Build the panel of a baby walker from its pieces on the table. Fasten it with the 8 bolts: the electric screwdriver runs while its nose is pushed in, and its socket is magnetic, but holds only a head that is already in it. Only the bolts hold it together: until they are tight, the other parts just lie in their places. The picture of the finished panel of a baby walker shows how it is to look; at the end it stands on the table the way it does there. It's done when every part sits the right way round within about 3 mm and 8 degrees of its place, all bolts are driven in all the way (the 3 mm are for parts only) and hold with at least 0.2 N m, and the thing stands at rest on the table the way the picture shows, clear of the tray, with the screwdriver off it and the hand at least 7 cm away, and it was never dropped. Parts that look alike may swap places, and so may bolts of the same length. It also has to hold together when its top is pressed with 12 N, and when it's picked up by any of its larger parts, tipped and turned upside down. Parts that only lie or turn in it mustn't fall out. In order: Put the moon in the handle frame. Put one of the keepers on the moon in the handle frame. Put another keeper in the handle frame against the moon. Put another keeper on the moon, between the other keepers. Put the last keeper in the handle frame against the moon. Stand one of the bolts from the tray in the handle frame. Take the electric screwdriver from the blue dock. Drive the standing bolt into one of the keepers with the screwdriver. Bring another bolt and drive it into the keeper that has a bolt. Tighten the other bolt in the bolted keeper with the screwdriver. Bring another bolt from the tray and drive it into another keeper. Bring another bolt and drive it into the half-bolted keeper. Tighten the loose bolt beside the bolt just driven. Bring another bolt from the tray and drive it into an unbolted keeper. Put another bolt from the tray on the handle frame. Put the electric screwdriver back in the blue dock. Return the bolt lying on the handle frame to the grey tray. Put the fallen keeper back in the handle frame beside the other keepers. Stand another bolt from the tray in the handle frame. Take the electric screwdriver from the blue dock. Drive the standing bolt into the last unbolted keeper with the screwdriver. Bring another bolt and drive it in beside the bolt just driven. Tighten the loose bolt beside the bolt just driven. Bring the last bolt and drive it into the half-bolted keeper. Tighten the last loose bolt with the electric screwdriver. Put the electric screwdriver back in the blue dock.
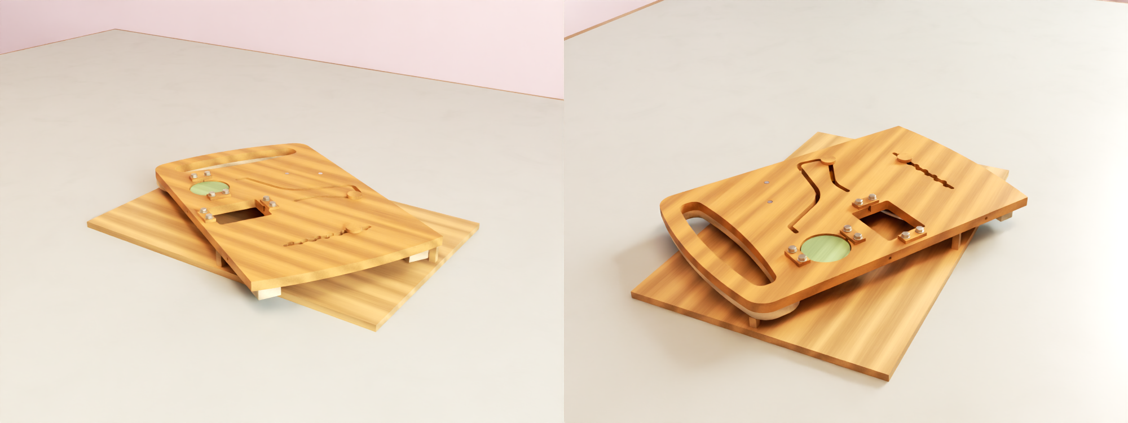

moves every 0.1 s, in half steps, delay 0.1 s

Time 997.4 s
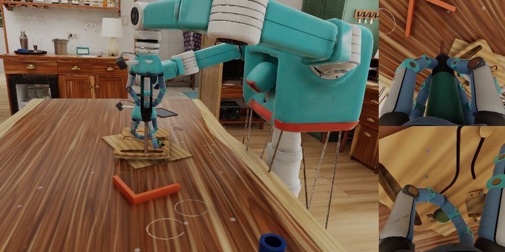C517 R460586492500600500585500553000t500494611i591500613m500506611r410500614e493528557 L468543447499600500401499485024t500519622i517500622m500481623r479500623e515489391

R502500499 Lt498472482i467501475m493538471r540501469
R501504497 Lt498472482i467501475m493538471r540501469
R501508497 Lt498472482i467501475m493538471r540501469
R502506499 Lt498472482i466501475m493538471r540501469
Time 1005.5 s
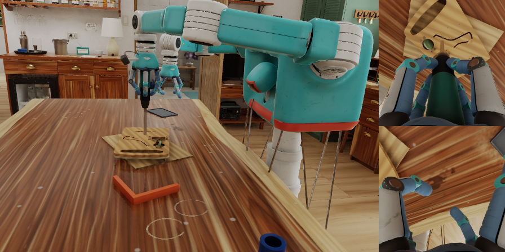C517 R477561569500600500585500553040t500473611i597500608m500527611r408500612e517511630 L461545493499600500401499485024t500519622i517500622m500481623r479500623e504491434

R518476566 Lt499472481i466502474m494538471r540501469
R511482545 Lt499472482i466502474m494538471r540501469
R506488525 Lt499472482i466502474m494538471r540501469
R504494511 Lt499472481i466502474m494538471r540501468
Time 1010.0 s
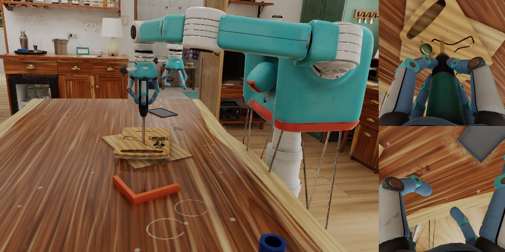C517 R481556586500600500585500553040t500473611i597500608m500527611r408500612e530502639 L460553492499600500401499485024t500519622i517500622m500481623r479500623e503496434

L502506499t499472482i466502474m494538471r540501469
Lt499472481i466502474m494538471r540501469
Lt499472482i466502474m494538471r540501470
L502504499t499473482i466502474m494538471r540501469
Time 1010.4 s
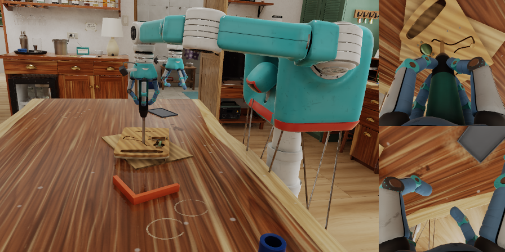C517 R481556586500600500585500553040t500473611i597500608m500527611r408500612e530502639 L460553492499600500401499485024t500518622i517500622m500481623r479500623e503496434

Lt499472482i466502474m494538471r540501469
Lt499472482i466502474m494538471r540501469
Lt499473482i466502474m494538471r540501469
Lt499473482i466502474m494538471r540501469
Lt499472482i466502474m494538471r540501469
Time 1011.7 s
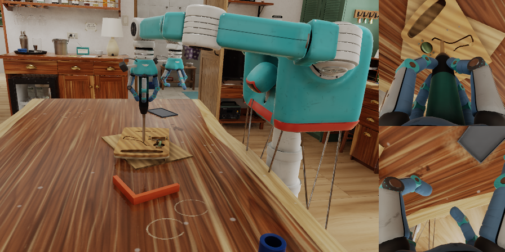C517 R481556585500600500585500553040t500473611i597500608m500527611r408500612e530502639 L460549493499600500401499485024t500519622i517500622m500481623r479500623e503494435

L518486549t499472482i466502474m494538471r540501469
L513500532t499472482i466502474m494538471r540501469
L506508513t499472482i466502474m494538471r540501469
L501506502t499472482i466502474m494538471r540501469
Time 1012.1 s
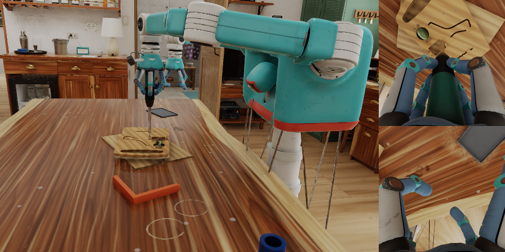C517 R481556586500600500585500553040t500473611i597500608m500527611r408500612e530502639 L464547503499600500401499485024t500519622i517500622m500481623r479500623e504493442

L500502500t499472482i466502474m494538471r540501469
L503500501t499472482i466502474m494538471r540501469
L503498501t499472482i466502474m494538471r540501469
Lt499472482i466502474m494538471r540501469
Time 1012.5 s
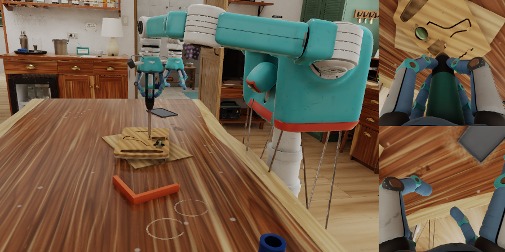C517 R481556586500600500585500553040t500473611i597500608m500527611r408500612e530502639 L464549503499600500401499485024t500519622i517500622m500481623r479500623e504494442

Lt499472482i466502474m494538471r540501469
Lt499472482i466502474m494538471r540501469
Lt499472482i466502474m494538471r540501469
Lt499472482i466502474m494538471r540501469
Lt499472482i466502474m494538471r540501469
Lt499472482i466502474m494538471r540501469
Lt499472482i466502474m494538471r540501469
Lt499472482i466502474m494538471r540501469
Lt499472482i466502474m494538471r540501469
Lt499472482i466502474m494538471r540501469
Lt499472482i466502474m494538471r540501469
Lt499472482i466502474m494538471r540501469
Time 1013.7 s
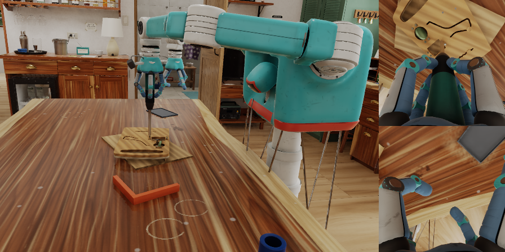C517 R481556586500600500585500553040t500473611i597500608m500527611r408500612e530502639 L464549503499600500401499485024t500519622i517500622m500481623r479500623e504494443

Lt499472482i466502474m494538471r540501469
Lt499472482i466502474m494538471r540501469
Lt499472482i466502474m494538471r540501469
Lt499472482i466502474m494538471r540501469
Lt499472482i466502474m494538471r540501469
Lt499472482i466502474m494538471r540501469
Lt499472482i466502474m494538471r540501469
Lt499472482i466502474m494538471r540501469
Lt499472482i466502474m494538471r540501469
Lt499472482i466502474m494538471r540501469
Lt499472482i466502474m494538471r540501469
Lt499472482i466502474m494538471r540501469
Lt499472482i466502474m494538471r540501469
Lt499472482i466502474m494538471r540501469
Lt499472482i466502474m494538471r540501469
Lt499472482i466502474m494538471r540501469
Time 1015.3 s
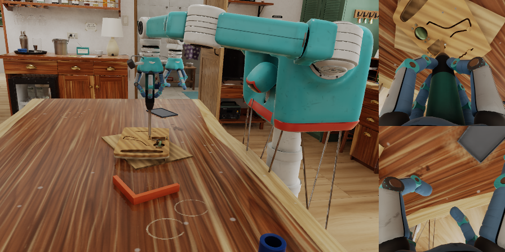C517 R481556586500600500585500553040t500473611i597500608m500527611r408500612e530502639 L464549503499600500401499485024t500519622i517500622m500481623r479500623e504494443

Lt499472482i466502474m494538471r540501469
L502496499t499472482i466502474m494538471r540501469
L501498502t499472482i466502474m494538471r540501469
L501500502t499472482i466502474m494538471r540501469
L503500501t499472481i465502473m494538470r540501468
Lt499472482i465502474m494538471r540501469
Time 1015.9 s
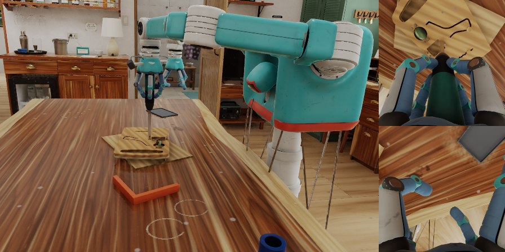C517 R481556586500600500585500553040t500473611i597500608m500527611r408500612e530502639 L464550503499600500401499485024t500519622i517500622m500481623r479500623e504494443

L502500499t499473482i466502474m494538471r540501469
Lt499472482i466502474m494538471r540501469
Lt499472482i466502474m494538471r540501469
Lt499472482i465502474m494538471r540501469
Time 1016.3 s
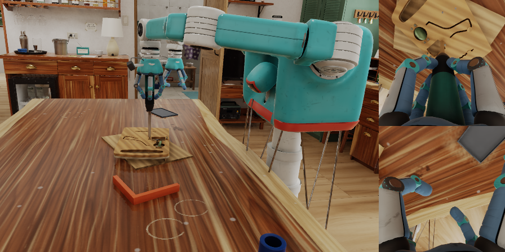C517 R481556586500600500585500553040t500473611i597500608m500527611r408500612e530502639 L464551503499600500401499485024t500519622i517500622m500481623r479500623e504494443

Lt499472481i465502473m494538470r540501468
Lt499472481i465502473m495538470r540501468
Lt499472482i465502474m495538471r540501469
Lt499472482i465502474m495538471r540501469
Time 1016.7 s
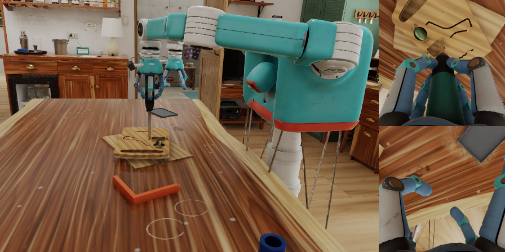C517 R481556586500600500585500553040t500473611i597500608m500527611r408500612e530502639 L464551503499600500401499485024t500519622i517500622m500481623r479500623e504494443

Lt499472482i465502474m495538471r540501469
L502496499t499472481i465502473m495538470r540501468
L502498499t499472481i465502473m495538470r540501468
L503500501t499472482i465502474m495538471r540501469
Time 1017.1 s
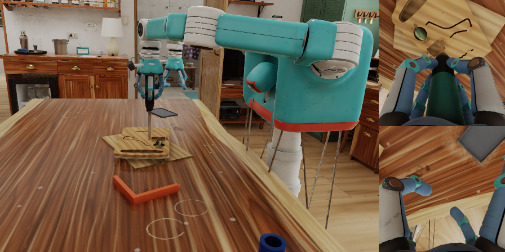C517 R481556586500600500585500553040t500473611i597500608m500527611r408500612e530502639 L464551503499600500401499485024t500519622i517500622m500481623r479500623e504494443

L503500501t499472481i465502473m495538470r540501469
Lt499472482i465502474m495538471r540501469
L504500501t499473482i465502474m495538471r540501469
L506500500t499473482i465502474m495538471r540501469
L508498499t499473482i465502473m495538471r540501468
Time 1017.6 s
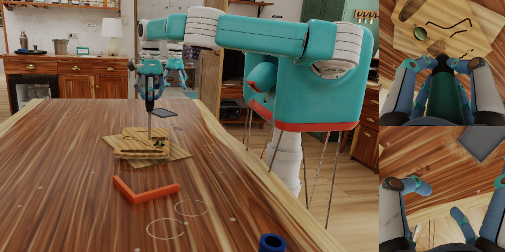C517 R481556586500600500585500553040t500473611i597500608m500527611r408500612e530502639 L464551503499600500401499485024t500519622i517500622m500481623r479500623e504495443

Lt499473482i465502473m495538471r540501469
L502498499t499473482i465502473m495538471r540501469
L498498501t499473482i465502473m495538471r540501469
L494498500t499472482i465502473m495538471r540501469
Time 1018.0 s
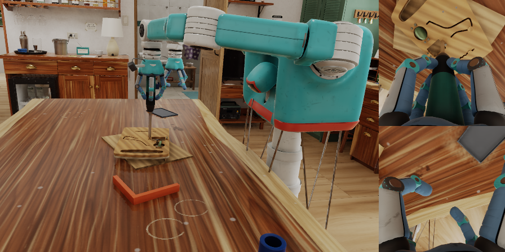C517 R481556586500600500585500553040t500473611i597500608m500527611r408500612e530502639 L464551503499600500401499485024t500519622i517500622m500481623r479500623e504495442

L492498501t499472482i465502474m495538471r540501469
L494498500t499472482i465502474m495538471r540501469
Lt499472481i465502473m495538470r540501468
L499496498t499472481i465502473m495538470r540501468
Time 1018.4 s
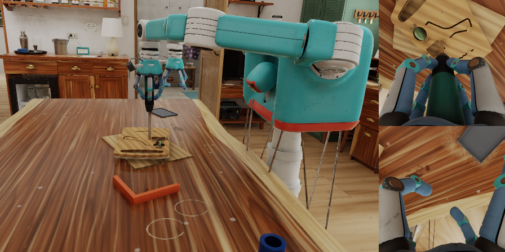C517 R481556586500600500585500553040t500473611i597500608m500527611r408500612e530502639 L463551503500600500401500485024t500518622i517500622m500481623r479500623e504495444

L504496499t499472482i465502474m495538471r540501469
L504496501t499472481i465502473m495538470r540501469
Lt499473482i465502473m495538471r540501469
Lt499473482i465502473m495538471r540501469
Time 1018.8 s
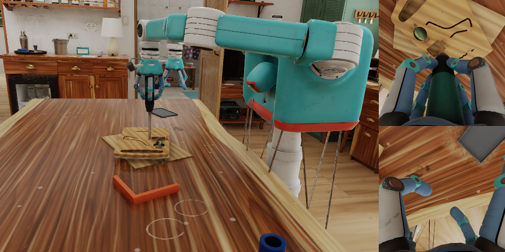C517 R481556586500600500585500553040t500473611i597500608m500527611r408500612e530502639 L464551503500600500401500485024t500518622i517500622m500481623r479500623e504495443

L502496499t499473482i465502473m495538471r540501469
Lt499472482i465502474m495538471r540501469
Lt499472481i465502473m495538470r540501469
Lt499472481i465502473m495538470r540501469e501490502
Lt499473482i465502473m495538471r540501469
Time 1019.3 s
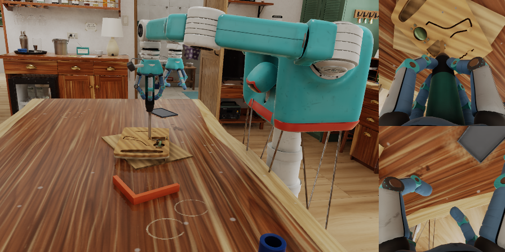C517 R481556586500600500585500553040t500473611i597500608m500527611r408500612e530502639 L464551503499600500401499485024t500518622i517500622m500481623r479500623e504495443

L502500499t499473482i465502473m495538471r540501469
L502502499t499473482i465502473m495538471r540501469
L500504500t499473482i465502473m495538471r540501469
L500504500t499472482i465502473m495538471r540501469
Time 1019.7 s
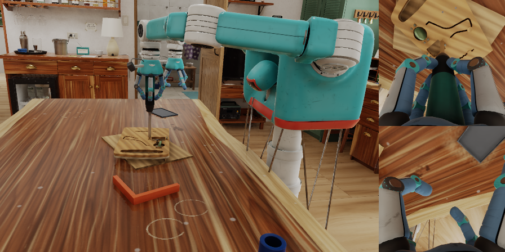C517 R481556586500600500585500553040t500473611i597500608m500527611r408500612e530502639 L464551503499600500401499485024t500519622i517500622m500481623r479500623e504494443

Lt499472482i465502473m495538471r540501469
L502504499t499473482i465502473m495538471r540501469
Lt499473482i465501473m495538471r540501469
Lt499473482i465501473m495538471r540501469
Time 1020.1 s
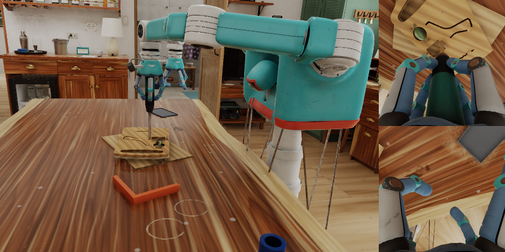C517 R481556586500600500585500553040t500473611i597500608m500527611r408500612e530502639 L464552503499600500401499485024t500518622i517500622m500481623r479500623e504494443

L500504500t499472482i465501473m495538471r540501469
Lt499473482i465501473m495538471r540501469
L502504499t499473482i465501473m495538471r540501469
L502504499t499472482i465501473m495538471r540501469
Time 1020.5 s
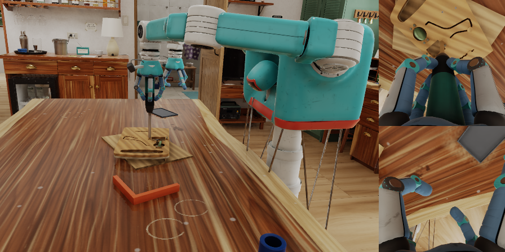C517 R481556586500600500585500553040t500473611i597500608m500527611r408500612e530502639 L464552503499600500401499485024t500518622i517500622m500481623r479500623e504494443

Lt499473482i465501473m495538471r540501469
L500506500t499473482i465501473m495538471r540501469
Lt499473482i465501473m495538471r540501469
L502504499t499472482i465501473m495538471r540501469
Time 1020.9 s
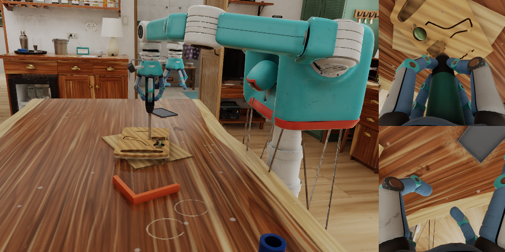C517 R481556586500600500585500553040t500473611i597500608m500527611r408500612e530502639 L464552503499600500401499485024t500518622i517500622m500481623r479500623e504494443

Lt499472482i465501473m495538471r540501469
Lt499473482i465501473m495538471r540501469
Lt499473482i465501473m495538471r540501469
L500504500t499473482i465501473m495538471r540501469
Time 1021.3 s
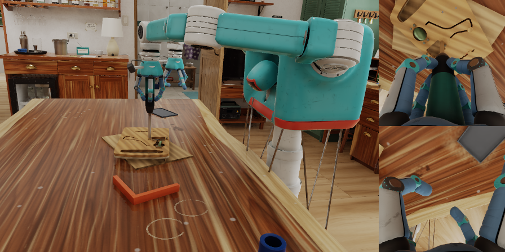C517 R481556586500600500585500553040t500473611i597500608m500527611r408500612e530502639 L464552503499600500401499485024t500518622i517500622m500481623r479500623e504494443

L500506500t499473482i465501473m495538471r540501469
Lt499472482i465501473m495538471r540501469
L502504499t499472482i465501473m495538471r540501469
Lt499473482i465501473m495538471r540501469
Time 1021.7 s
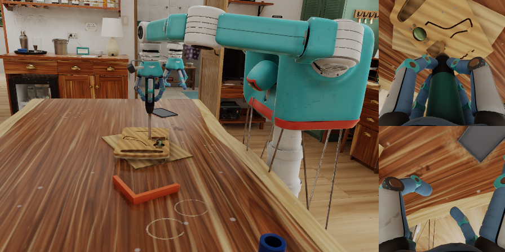C517 R481556586500600500585500553040t500473611i597500608m500527611r408500612e530502639 L464553503499600500401499485024t500518622i517500622m500481623r479500623e504494443

Lt499473482i465501473m495538471r540501469
Lt499473482i465501473m495538471r540501469
L500506500t499473482i465501473m495538471r540501469
Lt499473482i465501473m495538471r540501469
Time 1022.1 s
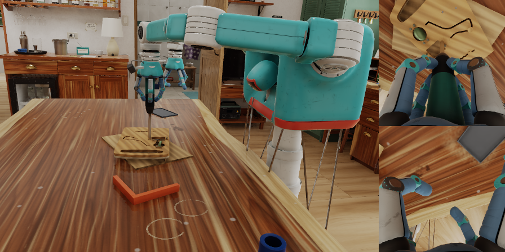C517 R481556586500600500585500553040t500473611i597500608m500527611r408500612e530502639 L464553503499600500401499485024t500518622i517500622m500481623r479500623e504494443

L502504499t499472482i465501473m495538471r540501469
Lt499472482i465501473m495538471r540501469
Lt499473482i465501473m495538471r540501469
L500504500t499473482i465501473m495538471r540501469
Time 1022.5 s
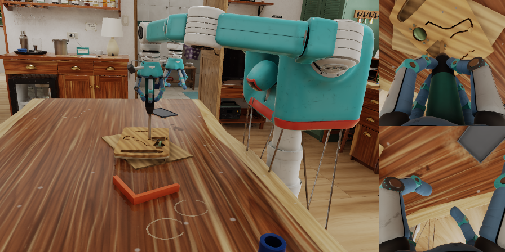C517 R481556586500600500585500553040t500473611i597500608m500527611r408500612e530502639 L464553503499600500401499485024t500518622i517500622m500481623r479500623e504494443

L500506500t499473482i465501473m495538471r539501471
Lt499473482i465501473m495538471r540501470
R500496500 Lt499473482i465501473m495538471r540501469
L502504499t499473482i465501473m495538471r540501469
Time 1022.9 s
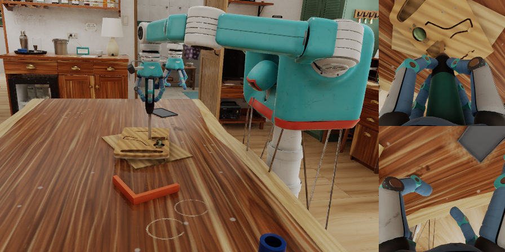C517 R481556586500600500585500553040t500473611i597500608m500527611r408500612e530502639 L464553503499600500401499485024t500519622i517500622m500481623r479500623e504495443

Lt499473482i465501473m495538471r540501470
Lt499473483i465501473m495538471r540501470
Lt499473482i465501473m495538471r540501469e501494502
Re500500500 Lt499473482i465501473m495538471r540501469
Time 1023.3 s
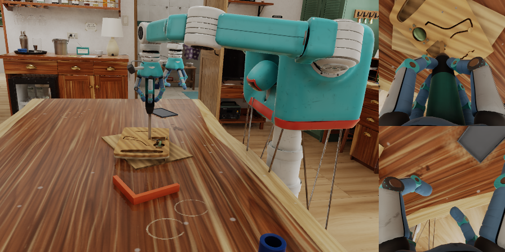C517 R481556586500600500585500553040t500473611i597500608m500527611r408500612e530502639 L464553503499600500401499485024t500519622i517500622m500481623r479500623e504495443

Lt499473482i465501473m495538471r540501469
L500500500500496500500t499473482i465501473m495538471r540501469
L500492500500494500500t499473482i465501473m495538471r540501469
L502492499500494500500t499472482i465501473m495538471r540501469
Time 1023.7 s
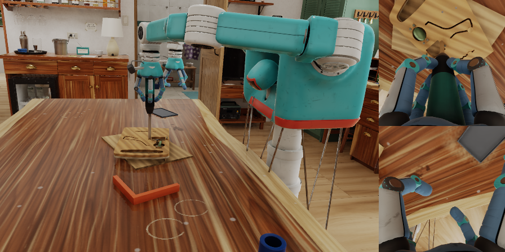C517 R481556585500600500585500553040t500473611i597500608m500527611r408500612e530502639 L464553503499600500401499483024t500519622i517500622m500481623r479500623e504493443

L502492499500496500500t499473482i465501473m495538471r540501469
L500492500t499473482i465501472m495538470r540501469
L502490499t499473482i465501472m495538470r540501469
Lt499472481i465501472m495538470r540501469
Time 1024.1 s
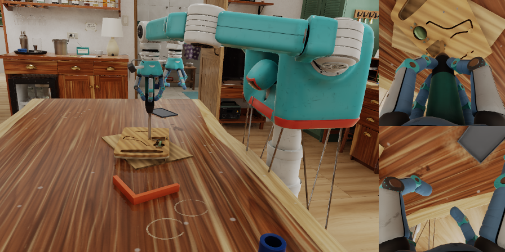C517 R481556586500600500585500553040t500473611i597500608m500527611r408500612e530502639 L464552503500600500402500481024t500519622i517500622m500481623r479500623e504493443

L502488499t499472482i465501473m495538471r540501470
Lt499473482i465501472m495538470r540501469
L503490501t499473482i465501473m495538471r540501469
Lt499473482i465501473m495538471r540501469
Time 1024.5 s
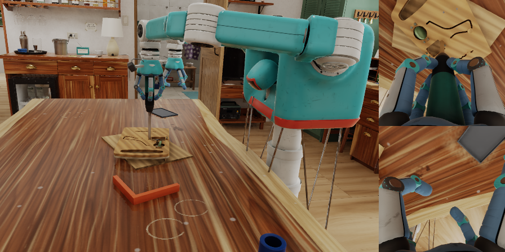C517 R481556586500600500585500553040t500473611i597500608m500527611r408500612e530502639 L464551503499600500402499481024t500519622i517500622m500481623r479500623e504493443

Lt499473482i465501473m495538471r540501469
Lt499473482i465501473m495538471r540501469
Lt499473482i465501473m495538471r540501469
Lt499473482i465501473m495538471r540501469
Lt499473482i465501473m495538471r540501469
Lt499473482i465501473m495538471r540501469
Lt499473482i465501473m495538471r540501469
L501488504500504500500t499473482i465501473m495538471r540501469
L500484506500508500500t499473482i465501473m495538471r540501469
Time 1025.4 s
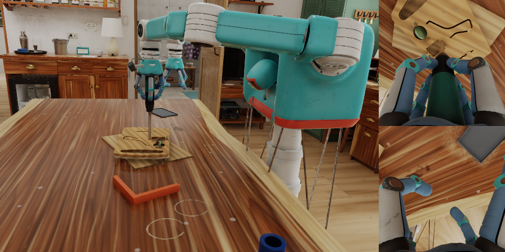C517 R481556586500600500585500553040t500473611i597500608m500527611r408500612e530502639 L464551503499600500402499481024t500519622i517500622m500481623r479500623e504493443

L501488515t499473482i465501473m495538471r540501469
L502494520t499473482i465501473m495538471r540501469
L502498514t499473482i465501473m495538471r540501469
L501500504t499473482i465501473m495538471r540501469
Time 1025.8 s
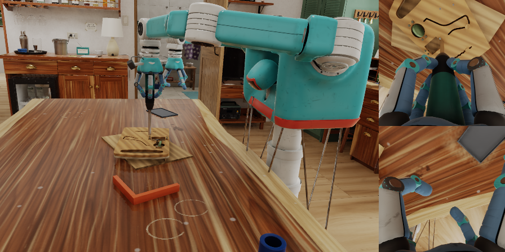C517 R481556586500600500585500553040t500473611i597500608m500527611r408500612e530502639 L463550506500600500401499484024t500519622i517500622m500481623r479500623e505492447

L502500499t499473482i465501473m495538471r540501469
Lt499473482i465501473m495538471r540501469
Lt499473482i465501473m495538471r540501469
Lt499473482i465501473m495538471r540501469
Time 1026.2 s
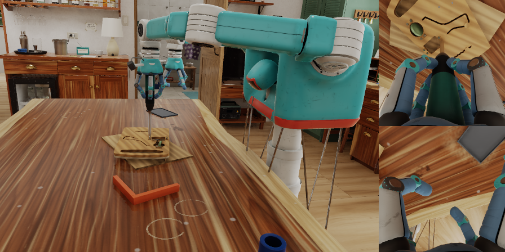C517 R481556586500600500585500553040t500473611i597500608m500527611r408500612e530502639 L463551507499600500401499484024t500519622i517500622m500481623r479500623e505493447

Lt499473482i465501473m495538471r540501469
Lt499473482i465501473m495538471r540501469
L502496499t499473482i465501473m495538471r540501469
L502500499t499473482i465501473m495538471r540501469
L503504501t499473482i465501473m495538471r540501469
L503506501t499473482i465501473m495538471r540501470
L502508499t499473482i465501472m495538470r540501468
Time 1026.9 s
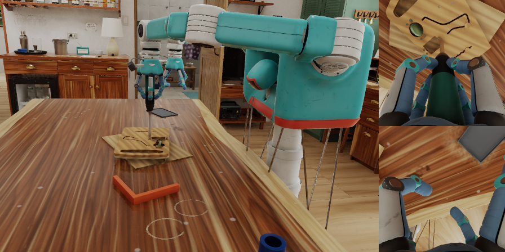C517 R481556586500600500585500553040t500473611i597500608m500527611r408500612e530502639 L463552507499600500401499484024t500519622i517500622m500481623r479500623e505493447

Lt499473483i465501473m495538471r540501469
Lt499473482i465501472m495538470r540501469
L502502499t499473482i465501473m495538471r540501470
L502504499t499473482i465501472m495538470r540501469
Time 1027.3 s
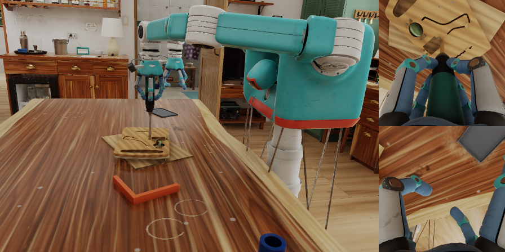C517 R481556586500600500585500553040t500473611i597500608m500527611r408500612e530502639 L463552507499600500401499484024t500519622i517500622m500481623r479500623e505494447

Lt499473482i465501472m495538470r540501469
L500504500t499473482i465501472m495538470r540501469
Lt499473482i465501472m495538470r540501469
L503504501t499473482i465501473m495538471r540501470
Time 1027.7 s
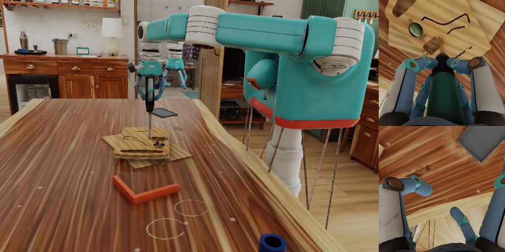C517 R481556586500600500585500553040t500473611i597500608m500527611r408500612e530502639 L463553507499600500401499484024t500519622i517500622m500481623r479500623e505494447

L502506499t499473482i465501472m495538470r540501469
Lt499473482i465501472m495538470r540501469
L502504499t499473482i465501472m495538470r540501469
Lt499473482i465501472m495538470r540501469
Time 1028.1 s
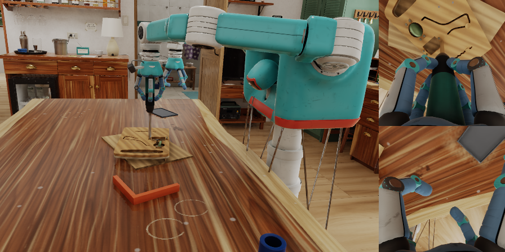C517 R481556586500600500585500553040t500473611i597500608m500527611r408500612e530502639 L463553507499600500401499484024t500519622i517500622m500481623r479500623e505494447

Lt499473482i465501472m495538470r540501469
L502506499500502500500t499473482i465501472m495538470r539501470
Lt499473483i465501473m495538471r539501471
Lt499473482i465502472m495538470r540501469
